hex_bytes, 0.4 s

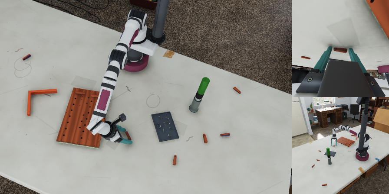R 45 1240 644, 52 81 27, -46 0 89, 58. Camera 1255, 9 82 57, 99 -11 0

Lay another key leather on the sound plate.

8038008067ED7FD7EAC7C
